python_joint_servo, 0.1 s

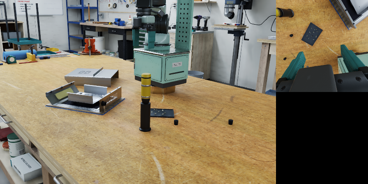R joints -38 14 0 119 0 47 38, 305 204 1070, 0 0 -100, 0 -100 0, 94. Camera 1094 1133 1217, -61 -74 -29, -78 63 1
arm.servo_j([-0.659, 0.236, -0.003, 2.084, 0.001, 0.821, 0.655])
arm.gripper.move(0.094)

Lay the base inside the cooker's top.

arm.servo_j([-0.655, 0.238, -0.005, 2.086, 0.002, 0.818, 0.648])
arm.gripper.move(0.054)
